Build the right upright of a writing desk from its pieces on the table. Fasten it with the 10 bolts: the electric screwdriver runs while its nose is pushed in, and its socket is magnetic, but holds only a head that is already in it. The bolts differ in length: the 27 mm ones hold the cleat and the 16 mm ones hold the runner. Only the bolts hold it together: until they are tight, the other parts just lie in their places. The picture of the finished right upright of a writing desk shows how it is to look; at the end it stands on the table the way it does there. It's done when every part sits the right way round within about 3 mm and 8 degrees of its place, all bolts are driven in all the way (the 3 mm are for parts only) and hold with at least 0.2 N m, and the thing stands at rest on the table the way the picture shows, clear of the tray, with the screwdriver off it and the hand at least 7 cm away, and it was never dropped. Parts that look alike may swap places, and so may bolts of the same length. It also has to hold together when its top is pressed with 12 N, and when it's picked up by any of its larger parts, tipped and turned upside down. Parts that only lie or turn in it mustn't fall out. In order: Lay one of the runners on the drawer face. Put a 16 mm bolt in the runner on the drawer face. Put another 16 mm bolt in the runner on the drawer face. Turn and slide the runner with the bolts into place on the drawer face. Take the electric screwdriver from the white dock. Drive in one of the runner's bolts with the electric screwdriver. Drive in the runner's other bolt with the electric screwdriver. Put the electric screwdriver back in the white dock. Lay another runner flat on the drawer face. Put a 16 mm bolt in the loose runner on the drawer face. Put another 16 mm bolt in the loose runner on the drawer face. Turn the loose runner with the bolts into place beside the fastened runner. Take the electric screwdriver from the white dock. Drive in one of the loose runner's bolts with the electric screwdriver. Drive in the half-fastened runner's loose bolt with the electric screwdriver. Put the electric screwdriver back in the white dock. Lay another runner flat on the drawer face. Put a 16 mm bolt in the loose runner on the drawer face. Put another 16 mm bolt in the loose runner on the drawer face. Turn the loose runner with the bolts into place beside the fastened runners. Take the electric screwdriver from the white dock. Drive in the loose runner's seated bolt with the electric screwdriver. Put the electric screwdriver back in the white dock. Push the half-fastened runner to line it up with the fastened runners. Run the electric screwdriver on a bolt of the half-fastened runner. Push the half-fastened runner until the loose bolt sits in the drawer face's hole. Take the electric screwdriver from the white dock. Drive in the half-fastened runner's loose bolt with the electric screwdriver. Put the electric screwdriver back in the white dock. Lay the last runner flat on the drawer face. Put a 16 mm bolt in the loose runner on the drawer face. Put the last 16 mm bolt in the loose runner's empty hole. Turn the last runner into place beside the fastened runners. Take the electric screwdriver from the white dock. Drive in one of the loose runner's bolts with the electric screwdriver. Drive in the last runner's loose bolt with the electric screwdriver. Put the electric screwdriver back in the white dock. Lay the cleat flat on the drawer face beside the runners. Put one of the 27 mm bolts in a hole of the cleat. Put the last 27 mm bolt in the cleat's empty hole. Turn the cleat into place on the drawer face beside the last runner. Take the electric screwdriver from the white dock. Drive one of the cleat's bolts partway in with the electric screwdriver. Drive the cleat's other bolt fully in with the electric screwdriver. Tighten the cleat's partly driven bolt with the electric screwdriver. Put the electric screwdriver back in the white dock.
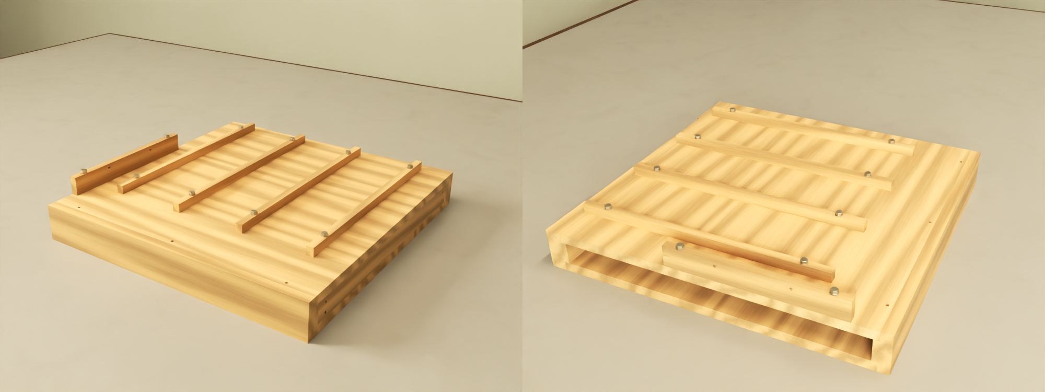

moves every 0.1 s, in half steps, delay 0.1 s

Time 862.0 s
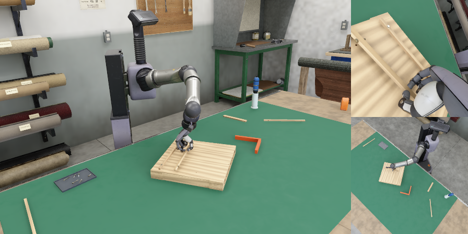C522 R509651523535593486414538535000t516531590i516549591m505537553r491536546e514578595

hold
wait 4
R498490501
R498476501e502498504
R498462501
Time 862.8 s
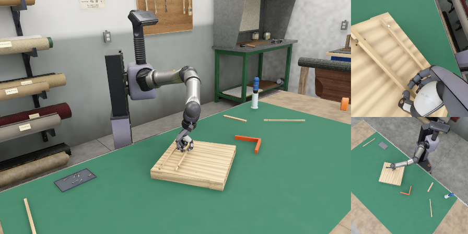C522 R509651523535593486414538535000t516531590i516549591m505537553r491536546e514579595

R499454503500498500500
R502458510500494500500
R509466520500486500500
R515478533500480500500
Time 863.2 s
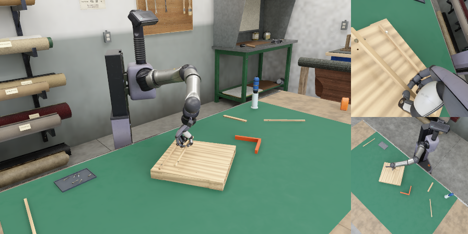C522 R509645523535593486414538534000t516531590i516549591m505537553r491536546e515577596

R517486541500474500500
R518492544500472500500
R520496544500470500500
R520498544500470500500
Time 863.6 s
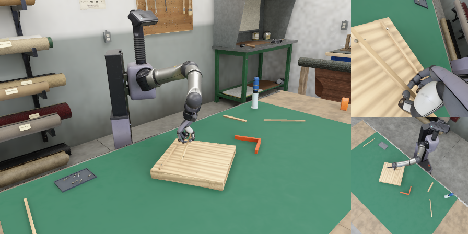C522 R511642529537593491410538523000t516531590i516549591m505537553r491536546e517574602

R520500544500470500500
R521500545500470500500
R521498545500470500500
R521496545500470500500
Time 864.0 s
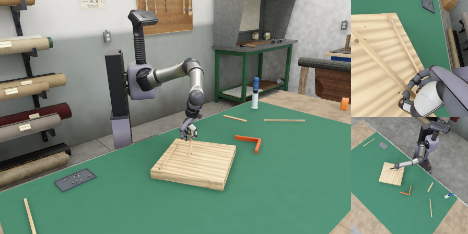C522 R515642536538593497408538508000t516531590i516549591m505537553r491536546e519571610

R521496545500470500500
R521496545500470500500
R521496545500470500500e508492547
R521496545500470500500
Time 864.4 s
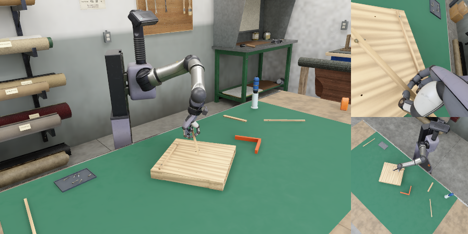C522 R518642543538593503408538493000t516531590i516549591m505537553r491536546e520568617

R521498545500470500500
R519498546500470500500
R518498544500470500500
R520498544500470500500
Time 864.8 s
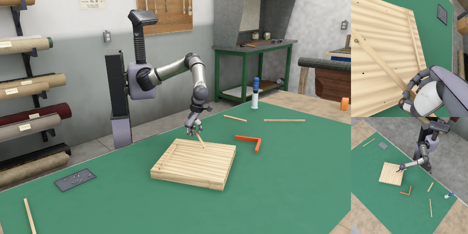C522 R522642550537593509410538478000t516531590i516549591m505537553r491536546e521567624

R522498543500470500500
R522498543500470500500
R522496543500470500500
R521496545500470500500
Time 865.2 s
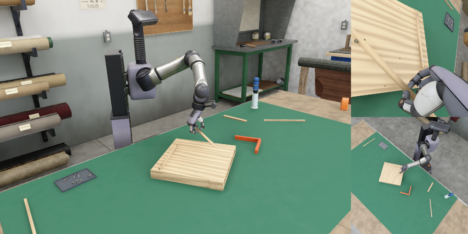C522 R525642557535593515415538463000t516531590i516549591m505537553r491536546e521565631

R522498547500470500500
R521498545500470500500
R523498545500470500500
R522496543500470500500
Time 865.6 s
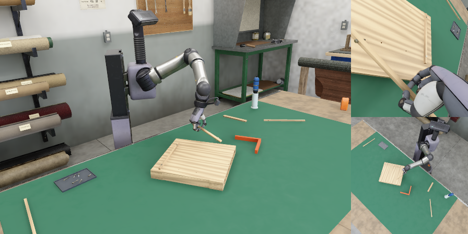C522 R529642564532593520422538450000t516531590i516549591m505537553r491536546e520562637

R522496543500470500500
R520498544500470500500
R520498544500470500500
R521498545500470500500
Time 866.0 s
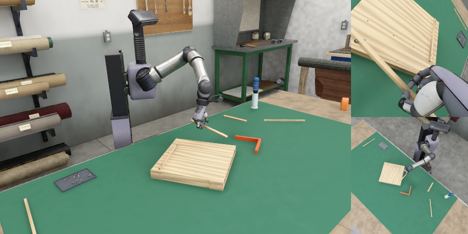C522 R532641571528593525431538438000t516531590i516549591m505537553r491536546e518561642

R522496543500470500500e489496534
R521496545500470500500
R521496545502470499500
R522496547502470499500
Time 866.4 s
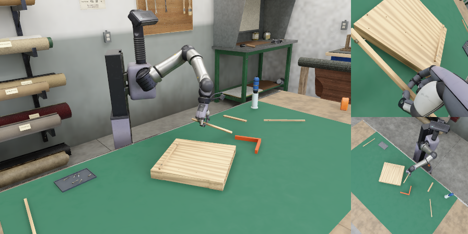C522 R536641578523593529442537427000t516531590i516549591m505537553r491536546e516559648

R521498545500470500500
R520498544500470500500
R521498545500470500500e482480517
R523498545500470500500e478472510
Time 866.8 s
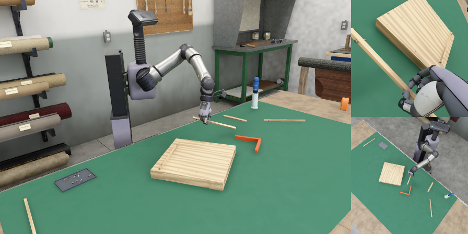C522 R539641585518593533455538419000t516531590i516549591m505537553r491536546e514558653

R521498545500470500500e476466505
R521498545500470500500e476466500
R521498545500470500500e476466496
R521500545500470500500e477468493
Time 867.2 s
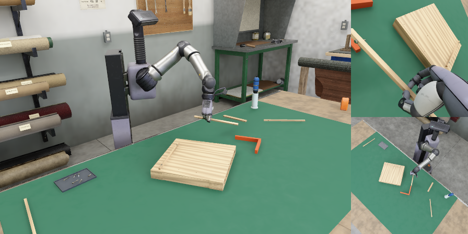C522 R542641592512593536469538413000t516531590i516549591m505537553r491536546e510554654

R523500545500470500500e479470492
R522498547502470499500e479472492
R522498547502470499500e479474492
R522496547501470497500
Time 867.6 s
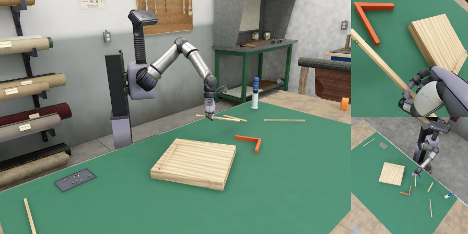C522 R546642599506593537483538409000t516531590i516549591m505537553r491536546e507549653

R522498547499470498500e483482497
R524498546499470498500e485482496
R522498547500470500500
R524496546500470500500
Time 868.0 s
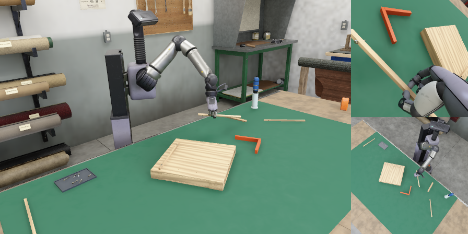C522 R549641606500593538499538407000t516531590i516549591m505537553r491536546e504546653

R522496547500470500500
R522496547500470500500e491492500
R522496547500470500500
R524496546500470500500e492490488
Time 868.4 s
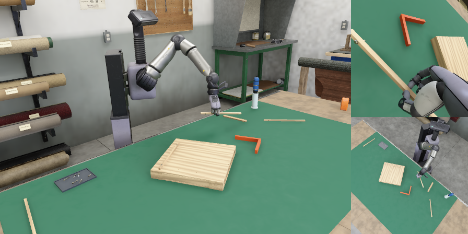C522 R553641613494593537514538408000t516531590i516549591m505537553r491536546e503545653

R523498545500470500500
R522498543500470500500
R519496542502472499500
R516496535502476499500
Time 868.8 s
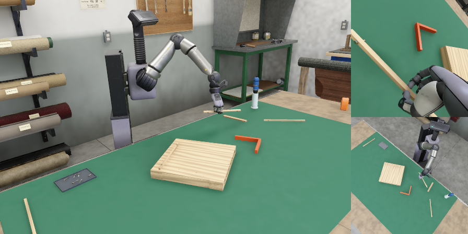C522 R556641620488593536528538412000t516531590i516549591m505537553r491536546e502544652

hold
R503498512
hold
hold
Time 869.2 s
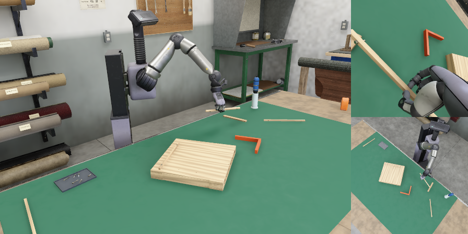C522 R558641624484592535537538416000t516531590i516549591m505537553r491536546e502543652

hold
hold
hold
hold
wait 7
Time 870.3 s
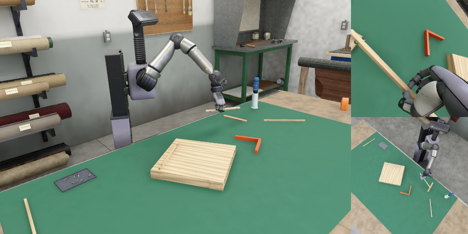C522 R558641624484592535538538416000t516531590i516549591m505537553r491536546e501543652

hold
hold
hold
hold
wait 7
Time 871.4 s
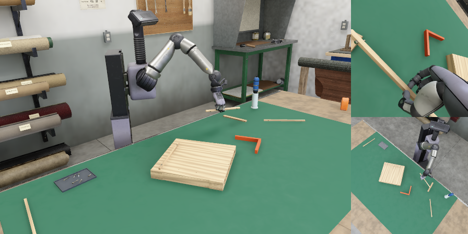C522 R558641624484592535538538416000t516531590i516549591m505537553r491536546e501543652

hold
hold
hold
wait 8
B500500498
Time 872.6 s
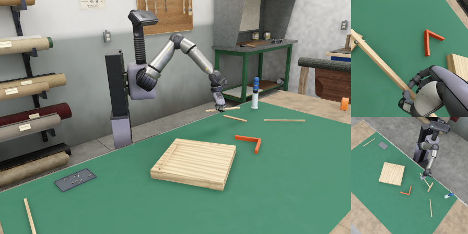C522 R558641624484592535538538416000t516531590i516549591m505537553r491536546e501543652

B500501496
B500501494
B500501492
B500501490
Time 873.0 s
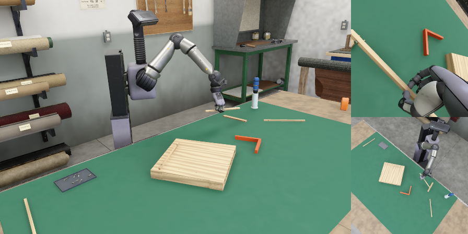C522 R557641623485592535536538415000t516531590i516549591m505537553r491536546e501543652

B500502488
B500502486
B500502485
B500502483
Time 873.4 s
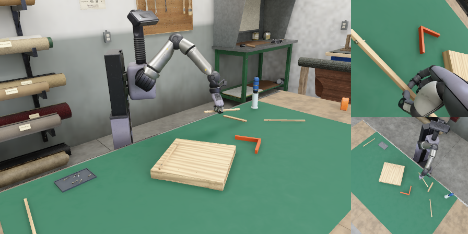C522 R555641619486592536533538414000t516531590i516549591m505537553r491536546e500543650

B500502481
B500503480
B500503479
B500503478
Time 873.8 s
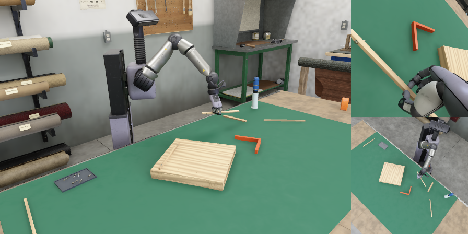C522 R552641613488592537528539412000t516531590i516549591m505537553r491536546e499543647

B500503477
B500503477
B500503477
B500503476
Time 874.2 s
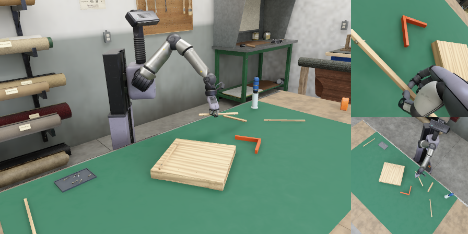C522 R548641606491592537522538410000t516531590i516549591m505537553r491536546e497543644

B500503476
Rt500504499 B500503476
B500503477
B500503477
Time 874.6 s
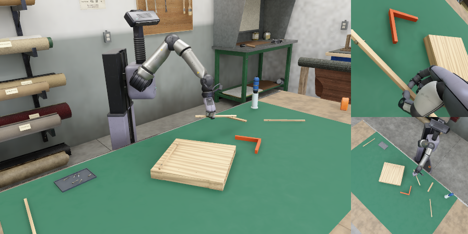C522 R543641600493592538515538409000t515531590i516548591m505537553r491536546e495543641

Rt500505498i501495497 B500503478
B500503479
B500503480
B500503482
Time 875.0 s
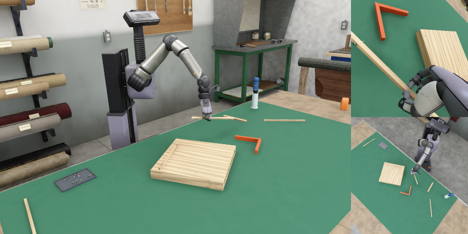C522 R538641594496592538509538408000t515531590i516548591m505537553r491536546e493543638

B500502483
B500502485
B500502487
B500502488
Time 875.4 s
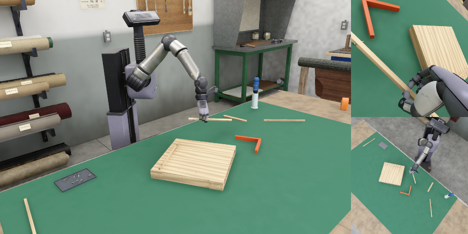C522 R534641590498592538505539408000t515531590i516548591m505537553r491536546e491543636

B500501490
B500501493
B500500495
B500500496
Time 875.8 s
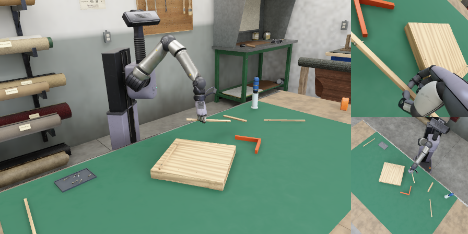C522 R532641588499592538502538408000t515531590i516548591m505537553r491536546e490543635

hold
B499501499
B499501497
B500501495
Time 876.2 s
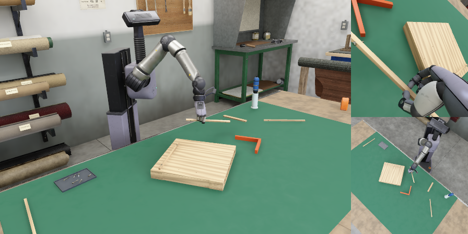C522 R531641587499592538502538408000t515531590i516548591m505537553r491536546e490543634

B500501493
B499501490
B499501488
B499501486
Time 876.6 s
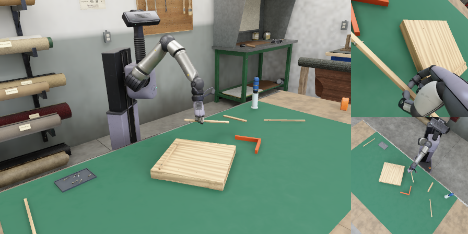C522 R529641585500592538499538408000t515531590i516548591m505537553r491536546e489543634

B499502485
B499502483
B499502481
B499503480
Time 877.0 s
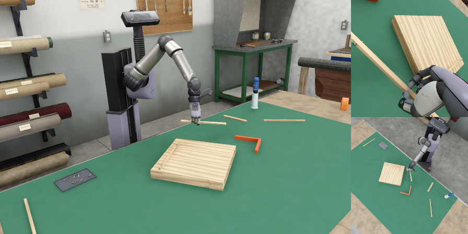C522 R524641582502592538495538408000t515531590i516548591m505537553r491536546e486543632

B499503479
B499503478
B499503478
B499503477
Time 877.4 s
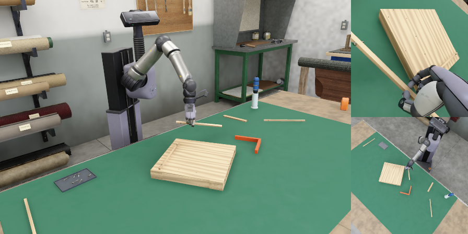C522 R517641577504592538489538408000t515531590i516548591m505537553r491536546e483543630

B499503476
B499503476
B498503476
B498503476
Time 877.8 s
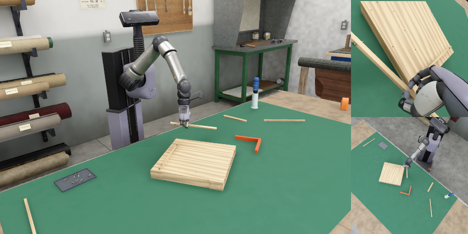C522 R510641573507592538483538409000t515531590i516548591m505537553r491536546e480543628

B499503477
B499502478
R502500501499500502500 B499502478
B499503479
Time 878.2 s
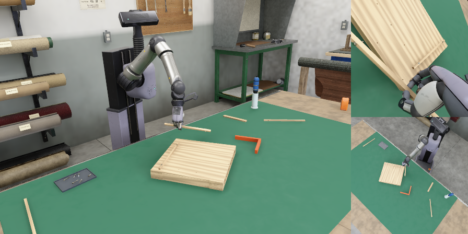C522 R502641569510592537476538411000t515531590i516548591m505537553r491536546e476543626

R499498502 B499503480
B499502482
B499502483
Ri501495498 B499502485
